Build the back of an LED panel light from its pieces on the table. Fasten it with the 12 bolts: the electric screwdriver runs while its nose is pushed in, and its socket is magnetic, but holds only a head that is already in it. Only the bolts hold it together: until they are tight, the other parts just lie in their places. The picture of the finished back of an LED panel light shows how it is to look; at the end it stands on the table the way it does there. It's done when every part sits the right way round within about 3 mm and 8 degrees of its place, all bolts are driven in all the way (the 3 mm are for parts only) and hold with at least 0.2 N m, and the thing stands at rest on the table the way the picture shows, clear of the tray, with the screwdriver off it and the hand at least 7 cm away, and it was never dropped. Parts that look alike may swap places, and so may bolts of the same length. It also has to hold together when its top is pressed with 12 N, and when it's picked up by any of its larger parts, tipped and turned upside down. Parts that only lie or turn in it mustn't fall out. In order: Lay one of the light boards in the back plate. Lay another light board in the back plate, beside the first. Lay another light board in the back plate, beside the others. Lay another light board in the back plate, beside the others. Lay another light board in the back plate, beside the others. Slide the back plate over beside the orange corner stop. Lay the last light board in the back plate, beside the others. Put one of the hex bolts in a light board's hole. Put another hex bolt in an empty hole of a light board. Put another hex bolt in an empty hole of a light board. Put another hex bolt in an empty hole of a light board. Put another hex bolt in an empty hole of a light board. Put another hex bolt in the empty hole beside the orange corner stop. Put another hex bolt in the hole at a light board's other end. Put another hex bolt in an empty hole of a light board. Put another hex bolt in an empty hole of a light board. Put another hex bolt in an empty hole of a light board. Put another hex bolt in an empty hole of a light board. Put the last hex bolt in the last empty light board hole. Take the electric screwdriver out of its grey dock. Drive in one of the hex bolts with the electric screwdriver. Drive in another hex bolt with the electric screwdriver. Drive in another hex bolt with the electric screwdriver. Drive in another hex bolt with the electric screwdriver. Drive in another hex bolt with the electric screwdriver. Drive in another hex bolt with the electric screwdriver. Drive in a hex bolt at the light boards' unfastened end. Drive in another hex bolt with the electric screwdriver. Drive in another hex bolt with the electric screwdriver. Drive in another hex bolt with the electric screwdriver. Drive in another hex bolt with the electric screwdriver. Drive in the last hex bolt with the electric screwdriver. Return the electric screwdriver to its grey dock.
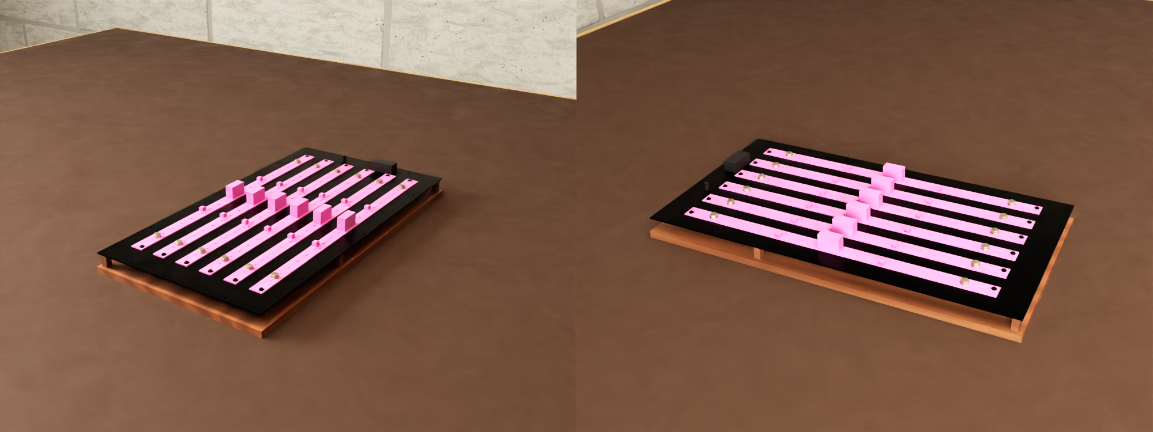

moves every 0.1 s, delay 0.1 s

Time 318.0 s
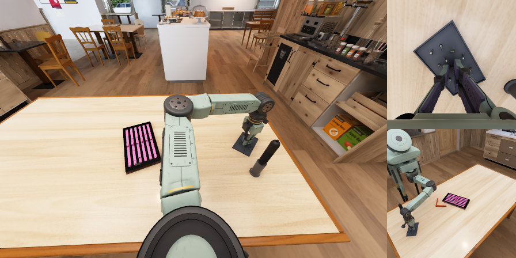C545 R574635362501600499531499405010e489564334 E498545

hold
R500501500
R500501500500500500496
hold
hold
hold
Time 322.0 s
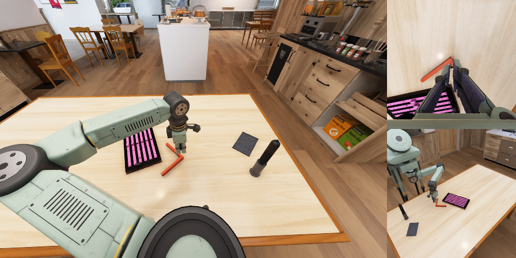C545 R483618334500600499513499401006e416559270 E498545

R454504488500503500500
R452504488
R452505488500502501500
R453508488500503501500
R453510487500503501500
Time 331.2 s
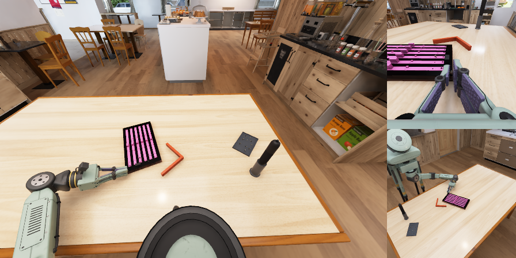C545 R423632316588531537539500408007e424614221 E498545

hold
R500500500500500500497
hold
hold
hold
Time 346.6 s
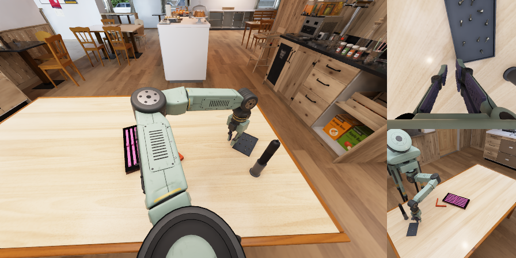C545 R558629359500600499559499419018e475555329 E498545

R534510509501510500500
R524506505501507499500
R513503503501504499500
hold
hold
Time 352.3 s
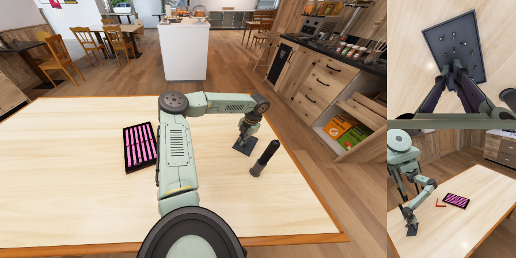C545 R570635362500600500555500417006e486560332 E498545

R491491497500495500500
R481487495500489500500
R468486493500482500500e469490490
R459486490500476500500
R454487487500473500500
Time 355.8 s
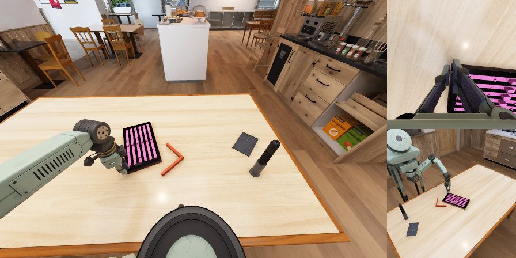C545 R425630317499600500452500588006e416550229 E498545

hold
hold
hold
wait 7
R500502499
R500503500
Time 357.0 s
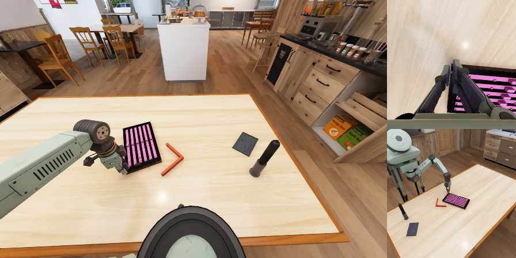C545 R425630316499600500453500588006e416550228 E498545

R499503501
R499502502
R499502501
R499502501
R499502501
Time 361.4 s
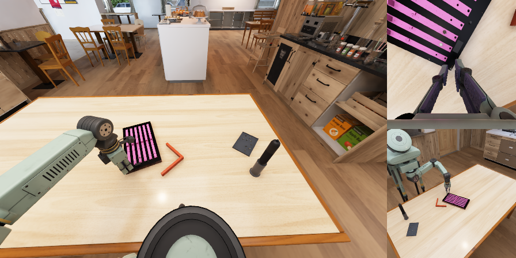C544 R426632322501600500571500429015e413566233 E498545

R499501498508523487500
R498501498510512481500
R496502499511505476500
R496503499511501474500
R496502499512500473500
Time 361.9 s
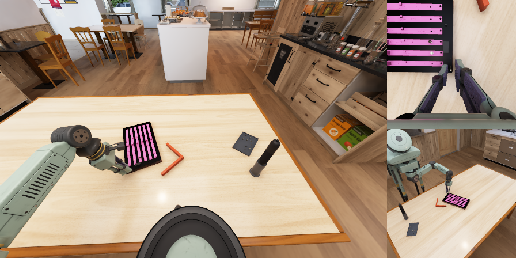C544 R425633321534593514539500408015e415585222 E498545

R496502499512500473500
R497503499511500474500
R497503499511500474500
R497503499511500474500
R497504499510500475500
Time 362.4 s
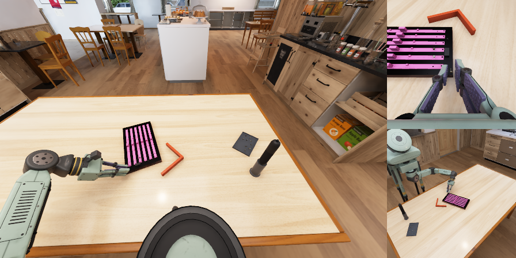C544 R423634320573561531539500408015e420607221 E498545

R498504499509500479500
R499502499507500484500
R499501499504500490500
hold
hold
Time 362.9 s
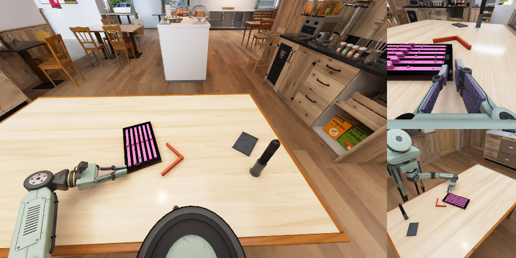C544 R422635320587531537539500408015e423617224 E498545

R501500500500500500500
hold
R500500500
hold
hold
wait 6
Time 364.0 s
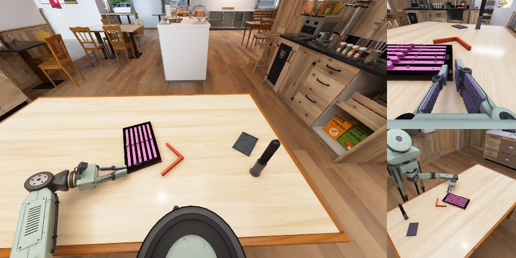C544 R423635320588531537539500408015e423617224 E498545

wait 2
R500500500500500500496
R501500500500497500500
R501501501500493500500
R501502501500491500500
R501501500500491500500
R501501500500494500500
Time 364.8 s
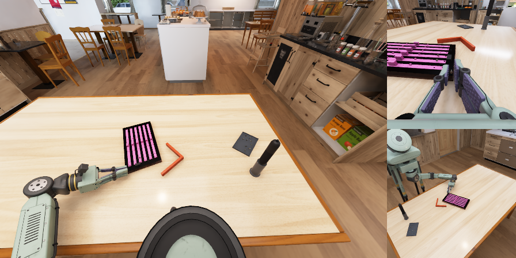C544 R423636320583531547550500413011e426620218 E498545

R501500500
R501500500500499500500
hold
hold
R500500500500500500496
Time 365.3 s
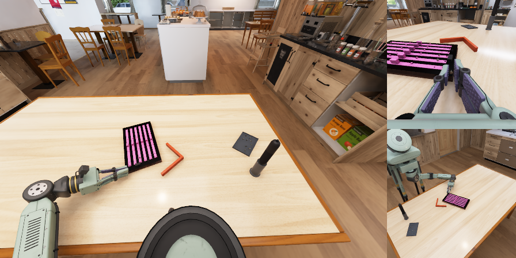C544 R423636320581531549552500415011e427620217 E498545

hold
hold
R500500500500500500497
hold
hold
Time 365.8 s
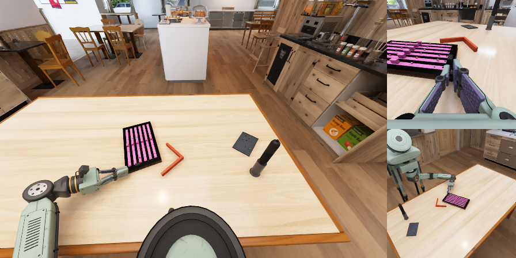C544 R424636320581531549552500415006e427620217 E498545

hold
hold
hold
hold
hold
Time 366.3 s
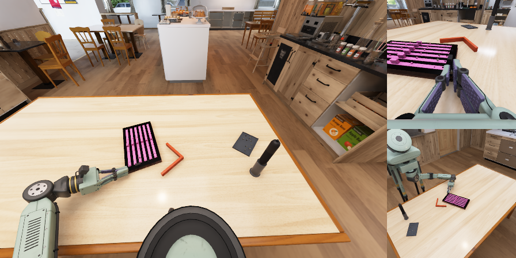C544 R424636320581531549552500415006e427620217 E498545

hold
hold
hold
hold
hold
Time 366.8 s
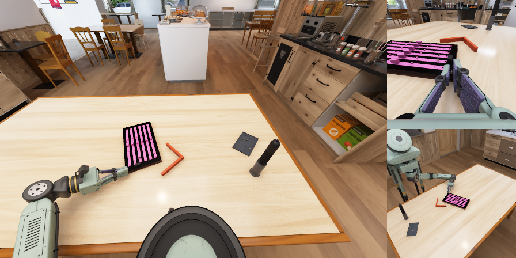C544 R424636320581531549552500415006e427620217 E498545

hold
hold
R500499500500500501500
R500497500498500503500
R501494500495500508500
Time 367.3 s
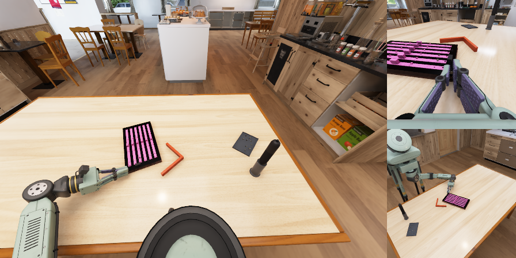C544 R424635320581533549552500415006e427619217 E498545

R503490500491501514500
R504487501488500519500
R504486503486497523500
R504487505484491523500
R503490506484483520500
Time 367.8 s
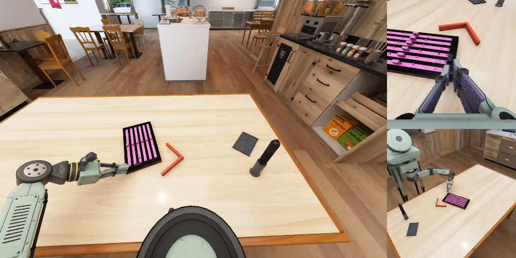C544 R425629321560569541557499418006e421599213 E498545

R502495507486476516500
R501498508487471513500
R501499509487469510500
R500500510486468508500
R499501510485468506500
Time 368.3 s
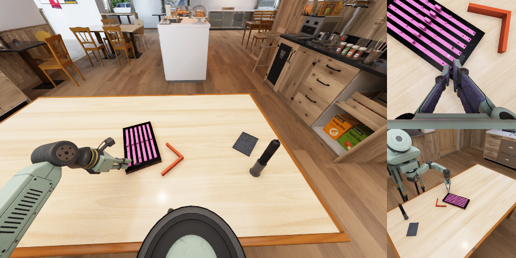C544 R426628326519590539590499457006e418575212 E498545

R498502510484468505500
R498503511483468503500
R498503511483467501500
R498503510483468499500
R497504509485472498500
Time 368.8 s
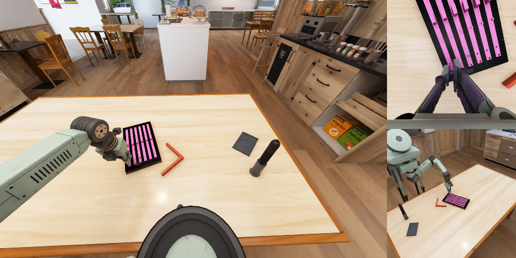C544 R425629332499599513599499516006e415555235 E498545

R497505508489478497500
R498505506493485498500
R499504503496492499500
hold
hold
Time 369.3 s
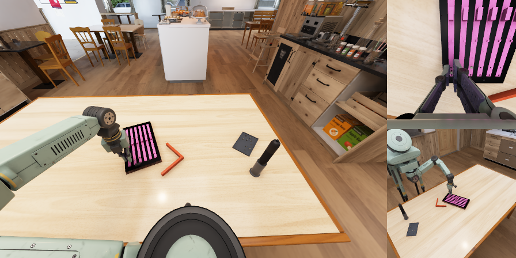C544 R424631334500600500592500540006e415553246 E498545

hold
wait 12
R500501500
R500503500
R500504501
R499504501
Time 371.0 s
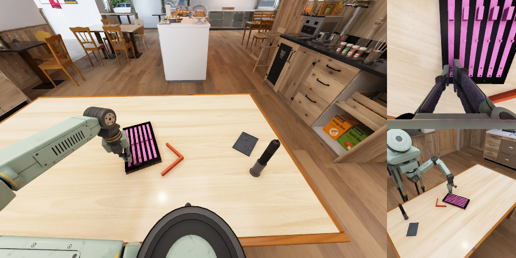C544 R424632334500600501592500539006e414553246 E498545

R499503501499500501500
R499503501
R499502501
hold
hold
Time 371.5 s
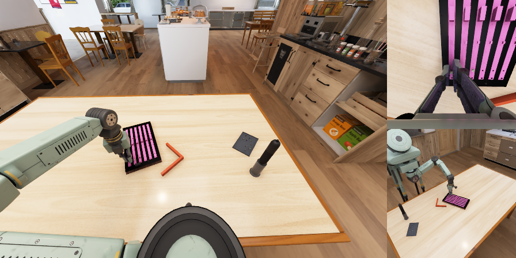C544 R424633335499600500592501539006e414554247 E498545

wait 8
R500500499501500500500
R500500499502500500500
hold
hold
hold
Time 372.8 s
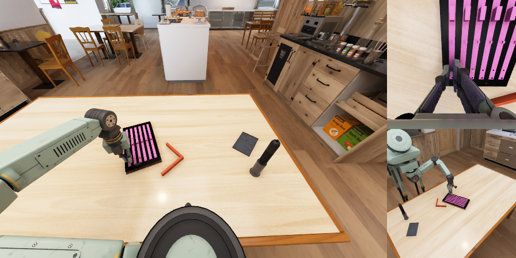C544 R424633335499600502592500539006e414554246 E498545

hold
hold
hold
hold
hold
hold
hold
hold
hold
R500501499
R500502499
R500502500
R500502500
hold
R500500500
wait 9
R500499500
hold
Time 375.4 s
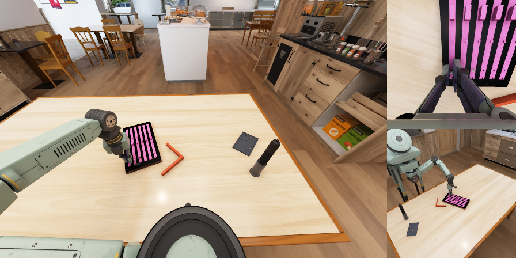C544 R424634334499600502592500539006e414554246 E498545

hold
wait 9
R500500500500500499500
R500500501
hold
hold
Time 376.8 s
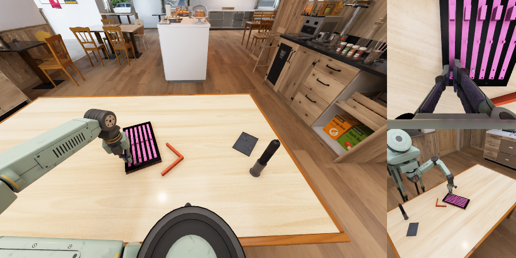C544 R424633335500600502592499539006e414554246 E498545

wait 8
R500501500
hold
R500502501
hold
R500502501
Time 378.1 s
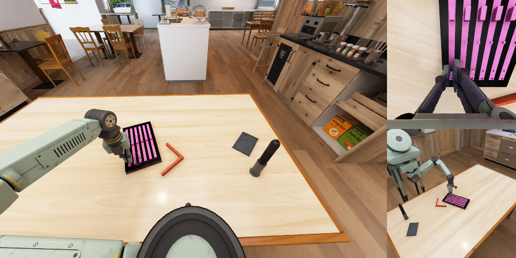C544 R424634335500600501592499539006e414554246 E498545

R500502501
R500502500
R500503500
hold
R500500500
hold
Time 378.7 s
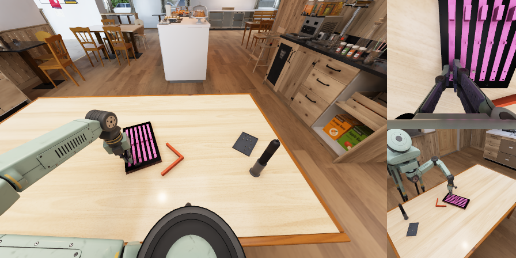C544 R424635335500600502592499539006e414555247 E498545

hold
hold
hold
hold
hold
hold
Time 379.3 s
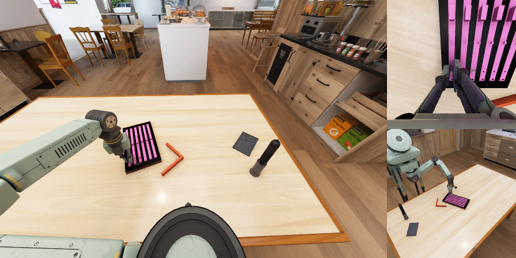C544 R424635335500600502592499539006e414555246 E498545

R500500500500500500503
hold
hold
hold
hold
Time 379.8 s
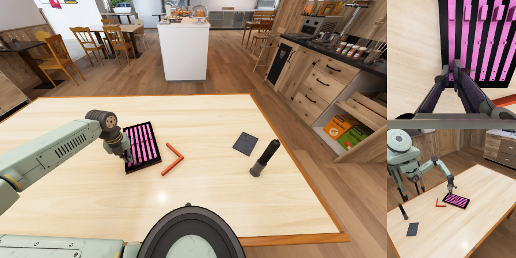C544 R424635335500600502592499539008e414555246 E498545

hold
R500499500500500500503
hold
hold
hold
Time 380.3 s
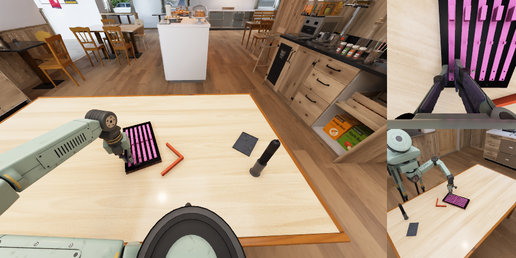C544 R424635335500600502592499539011e414555246 E498545

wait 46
R501499500
R502497501
R506493502500501500500
R515491504501503500500
R526490507501505500500
R537490512502507501500
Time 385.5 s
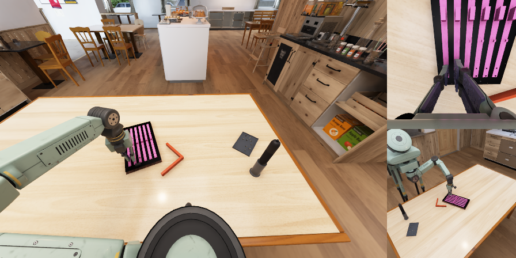C544 R430631337500600503593499536011e415552248 E498545

R544490515502508501500
R548491515502509501500
R549491514502509500500
R547492512503509500500e501504523
R547492511503509500500e499513525
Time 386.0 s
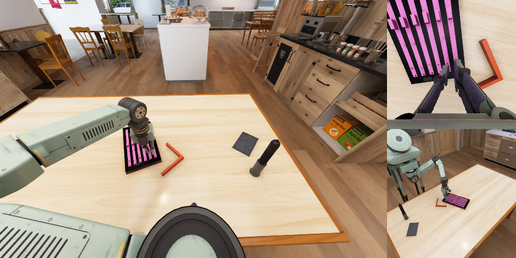C544 R455626344499600507598500520011e416550260 E498545

R548492511503509500500
R548493513502509500500
R549493514502509500500
R548495515503509500500
R547497516503509500500
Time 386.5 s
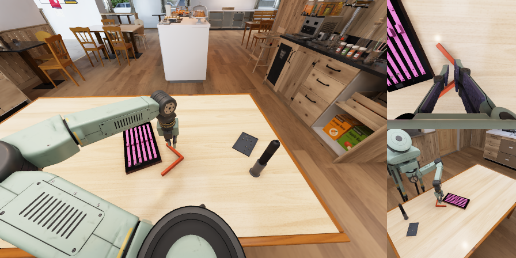C545 R481619348500599512600500503011e421546275 E498545

R548498517503509499500
R549499517503509499500
R549500516503509499500e522504538
R547499515503509500500
R546500514503509500500
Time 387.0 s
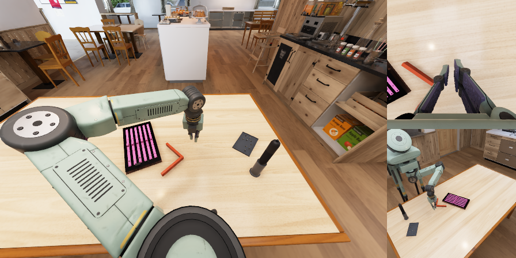C544 R507622360502599516599500486011e432550299 E498545

R547503514503510499500
R547507513503510499500
R545508512503509499500
R546508511503509499500
R548508512503509498500
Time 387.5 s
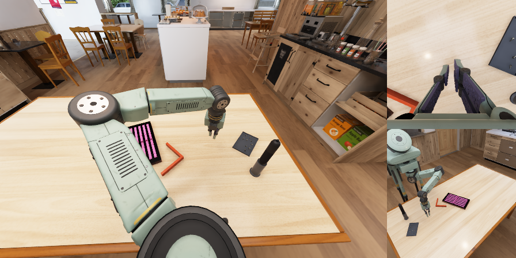C544 R532625367506598520595500469011e448552316 E498545

R550510513503509498500
R549511513503509499500
R547511513503509499500
R545510513503509498500
R544509513503509498500
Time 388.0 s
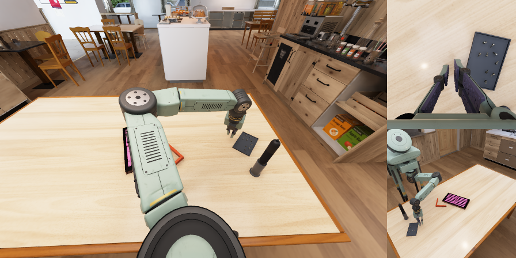C544 R558630374512597523589500454011e467557329 E498545

R544508512502508498500
R537507510502507499500
R528507508502505499500
R516505505501503499500
R506502502501501499500
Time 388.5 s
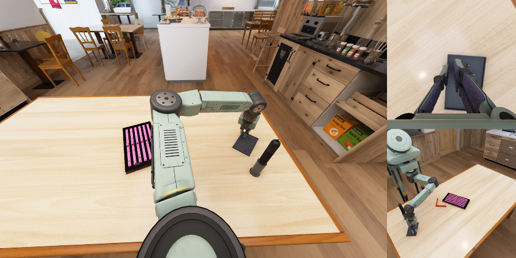C544 R575634379516596524583500444011e481562335 E498545

R501500501
hold
hold
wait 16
R500501500
R501502500
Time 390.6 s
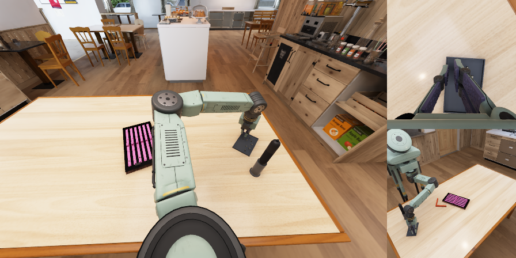C544 R575634379517596524583500444011e481562335 E498545

R501503500
R500504500
R499504500
R500504499
R500503499
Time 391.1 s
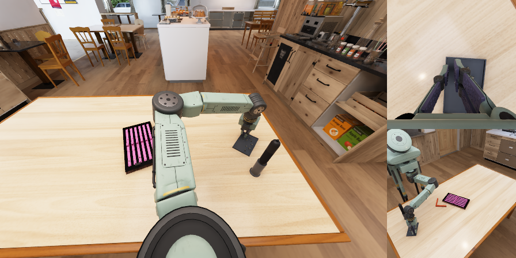C544 R575636379517596524583500444011e481563335 E498545

R500502500
R499501499
R498500497
R497500495
R497500495
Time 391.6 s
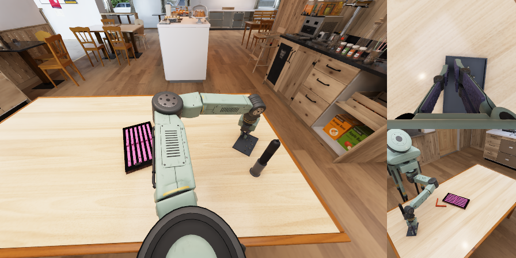C544 R575637378517596524583500444011e480563335 E498545

R497500496
R497500496
R497498496
R499495498500500500513
R501493500
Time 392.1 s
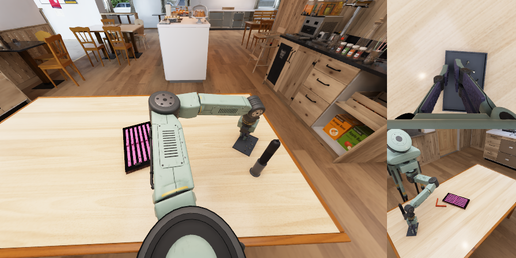C544 R573636376517596525583500444011e478562334 E498545

R503493499
R504494498
R505495496
R504497497
hold
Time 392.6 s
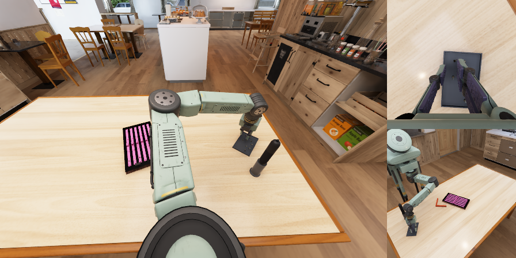C544 R575633374517596525583500444024e480561334 E498545

hold
hold
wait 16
R500500500500502500494
R500500499499507500500
R500501499499515501500
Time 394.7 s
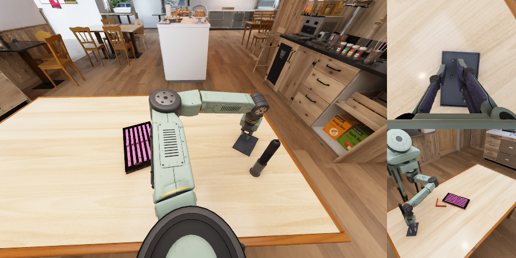C544 R575633374518596523580500440018e479561334 E498545

R500501499498524502500
R500500499498531502500
R500500498498535502500
R500500498498536503500
R501500498499536504500
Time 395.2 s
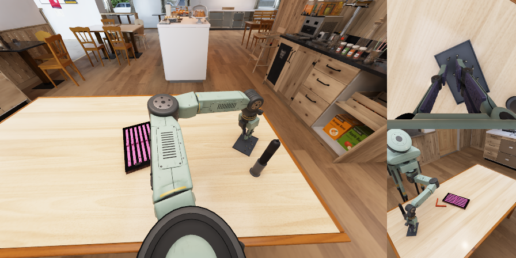C544 R575633373522597508535500406018e478566335 E498545

R501500498500537503500
R500501498500537503500
R500501497500537504500
R500501496501537504500
R499501497501536503500
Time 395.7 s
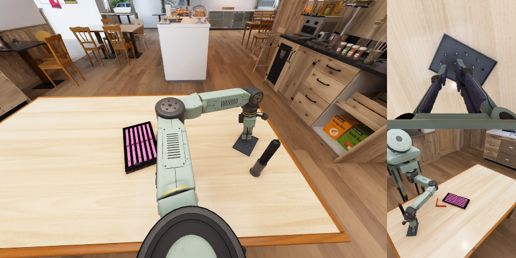C544 R575633372516599494468500405018e484570337 E498545

R498501498502537503500
R498501498502537503500
R499501498502536503500
R498501498503537502500
R498501498503537502500
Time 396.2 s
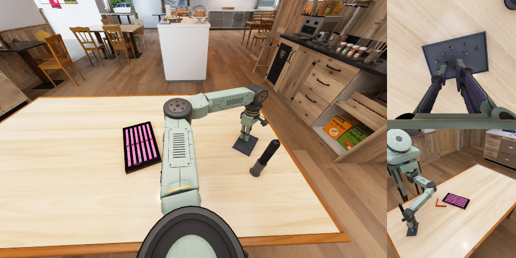C544 R574634371506599490415500447018e489571338 E498545

R498501497503536502500
R498502497504537501500
R497502498504537500500
R497502499504537500500
R497501499503536500500
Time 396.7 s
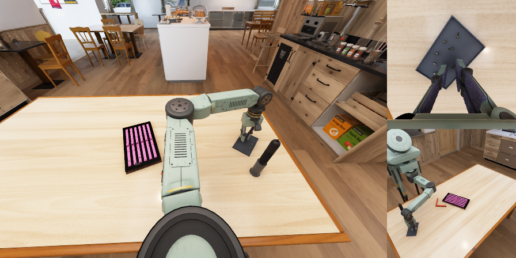C544 R573635370499600496401500513018e490571338 E498545

R498501499503534499500
R498501499503530499500
R499501499502521499500
R500501499501512500500
R500500500500505500500
